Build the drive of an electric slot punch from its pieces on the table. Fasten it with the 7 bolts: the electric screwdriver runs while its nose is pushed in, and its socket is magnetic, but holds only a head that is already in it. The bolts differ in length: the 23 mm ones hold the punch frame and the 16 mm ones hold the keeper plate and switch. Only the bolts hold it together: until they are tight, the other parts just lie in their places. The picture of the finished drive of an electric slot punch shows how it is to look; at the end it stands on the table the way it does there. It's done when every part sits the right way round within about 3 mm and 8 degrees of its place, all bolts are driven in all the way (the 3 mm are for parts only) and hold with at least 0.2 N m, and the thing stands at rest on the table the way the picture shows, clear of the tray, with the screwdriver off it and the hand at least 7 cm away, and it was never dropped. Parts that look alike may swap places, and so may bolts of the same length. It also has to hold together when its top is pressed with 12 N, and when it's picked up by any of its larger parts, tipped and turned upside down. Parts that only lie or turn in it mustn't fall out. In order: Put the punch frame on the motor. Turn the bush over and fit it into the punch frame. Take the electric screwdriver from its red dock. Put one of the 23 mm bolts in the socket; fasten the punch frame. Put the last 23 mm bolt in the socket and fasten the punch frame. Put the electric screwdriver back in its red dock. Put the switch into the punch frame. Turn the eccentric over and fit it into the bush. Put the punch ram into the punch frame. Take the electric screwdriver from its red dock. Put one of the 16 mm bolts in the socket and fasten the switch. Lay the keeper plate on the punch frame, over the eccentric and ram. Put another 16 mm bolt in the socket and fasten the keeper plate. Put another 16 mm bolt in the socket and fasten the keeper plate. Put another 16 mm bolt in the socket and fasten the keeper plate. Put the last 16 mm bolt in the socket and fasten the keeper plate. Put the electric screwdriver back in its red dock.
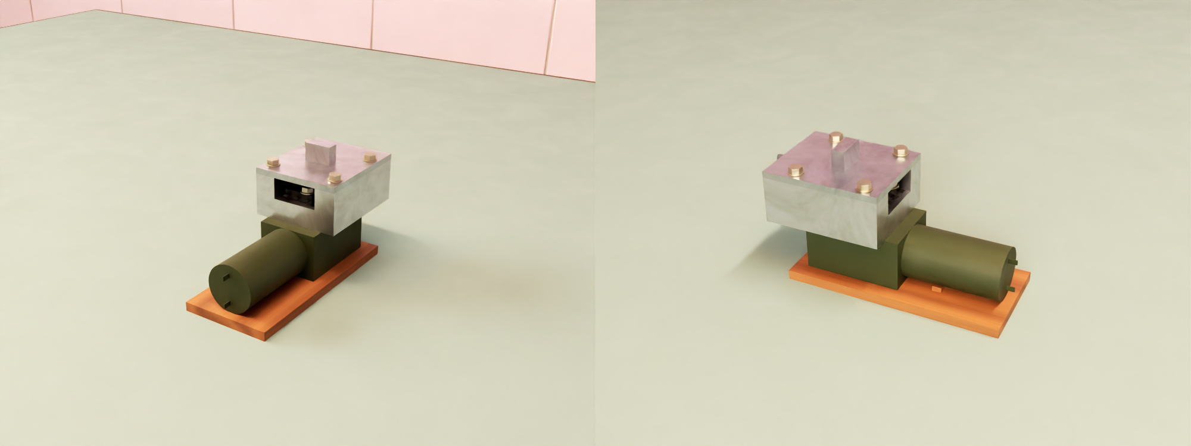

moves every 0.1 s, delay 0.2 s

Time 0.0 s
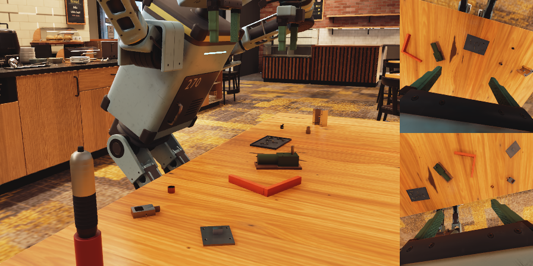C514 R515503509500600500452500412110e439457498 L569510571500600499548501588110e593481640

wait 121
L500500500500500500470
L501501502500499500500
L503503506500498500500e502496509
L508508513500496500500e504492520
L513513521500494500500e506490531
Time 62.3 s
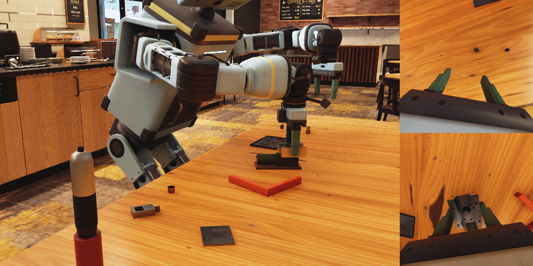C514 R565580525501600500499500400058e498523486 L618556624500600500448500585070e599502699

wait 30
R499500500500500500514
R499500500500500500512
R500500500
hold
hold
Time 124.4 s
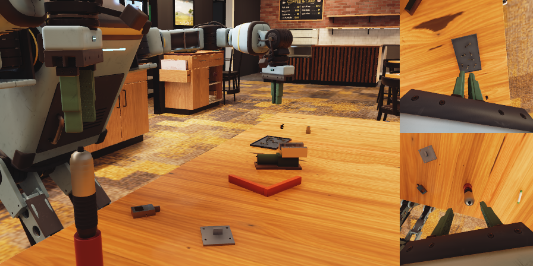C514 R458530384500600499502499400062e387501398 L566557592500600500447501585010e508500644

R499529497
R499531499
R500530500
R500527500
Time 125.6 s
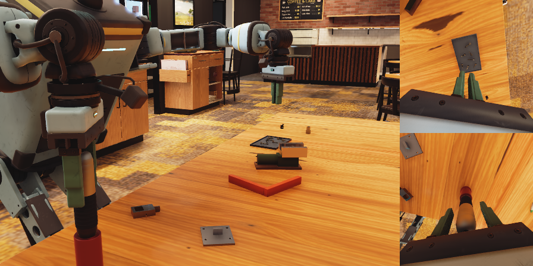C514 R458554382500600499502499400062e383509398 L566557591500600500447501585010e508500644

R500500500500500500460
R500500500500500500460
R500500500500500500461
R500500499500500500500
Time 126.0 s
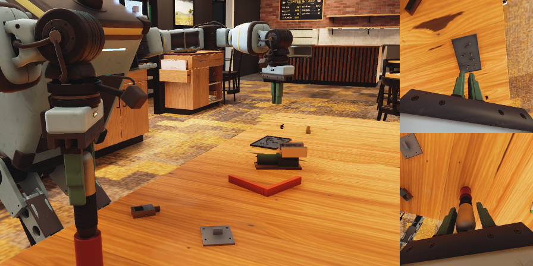C514 R458554382500600499502499400033e383509398 L566557591500600500447501585010e508500644

hold
hold
hold
hold
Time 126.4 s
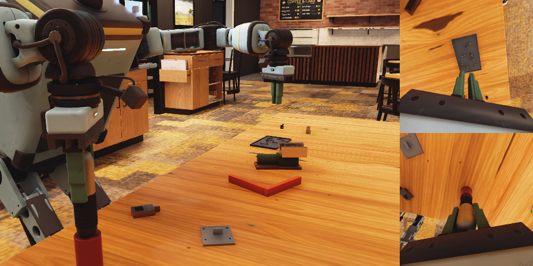C514 R458554382500600500503500400032e383509398 L566557592500600500447501585010e508500644

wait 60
R500498499
R500494499
R500488499
R500481501
R500473502e502489500
R500466502
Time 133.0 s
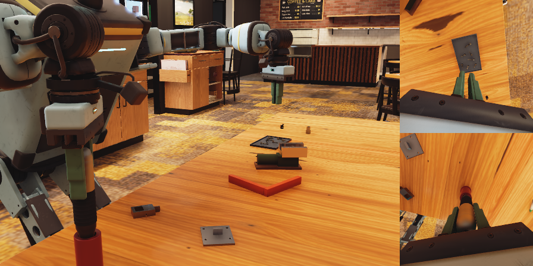C514 R458551382500600500503500400032e384508398 L566557591500600500447501585010e508500644

R501462501
R502460500
R501458500e509483501
R503463507e507479502
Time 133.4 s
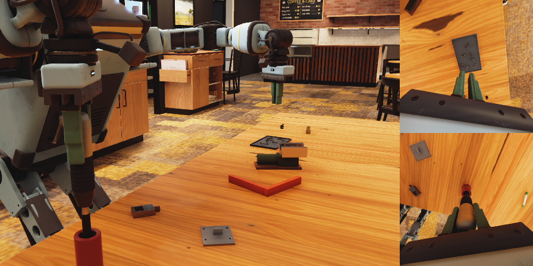C514 R458536383500600500503500400032e387503398 L566557591500600500447501585010e508499644

R511476524e508480502 Le500502500
R519489539
R521494544500499501500e516488503
R523492545e519484505 Le500499500
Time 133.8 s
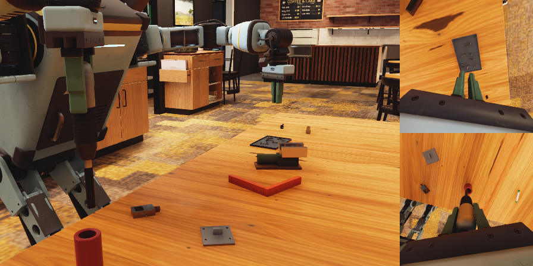C514 R461523389500600500502500400032e391495399 L565557591500600500447500585010e508500644

R525495546
R526498547e527488508
R527494548500499499500
R525496547e529488512
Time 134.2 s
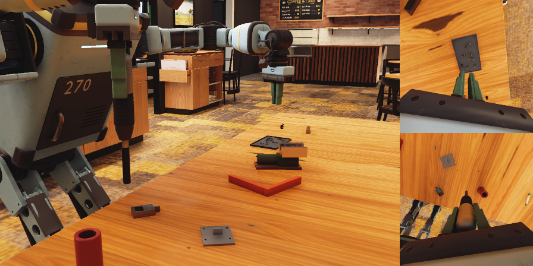C514 R471521407499600499503499400032e399491400 L565557592500600500447500585010e508500644

R524496546501499500500 Le500500500
R523494545
R525493545
R524500544
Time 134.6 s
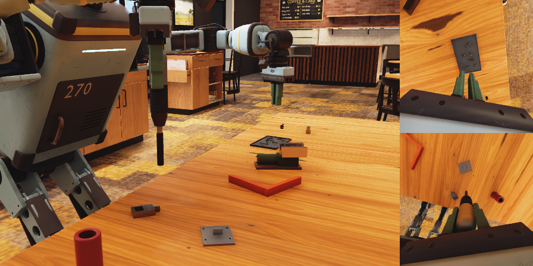C514 R484519430500600500505500400032e415483407 L566556591501600499447501585010e508499644

R527496544500499500500
R526497544
R525497544
R524496545500499499500
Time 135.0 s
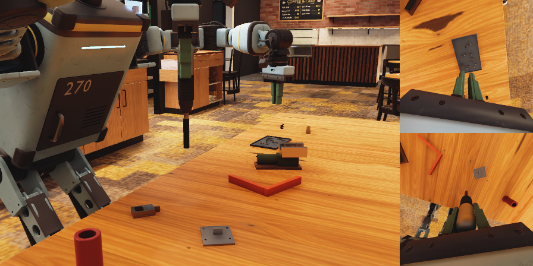C514 R494518447499600500505500400032e427482414 L566557591500600500447501585010e508500644

R524496545e528492533
R523496544 Le500500500
R522495543
R521493543500499499500
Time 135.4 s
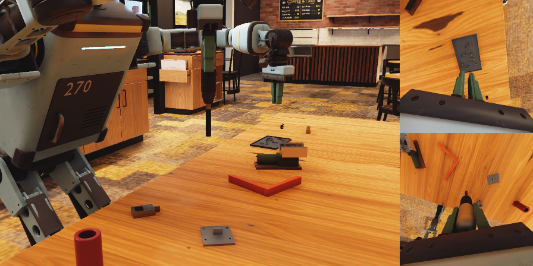C514 R505517467500600500507500400032e441479427 L566557591500600500447501585010e508501644

R520497543
R520493543
R517495538
R513498528500499500500
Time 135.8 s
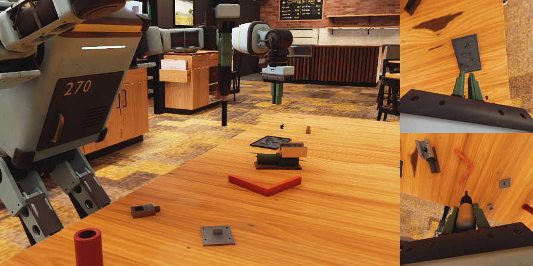C514 R516515488500600500507500400032e455476449 L566557591500600500447500585010e508500644

R508498516
R504499507
R501499502
hold
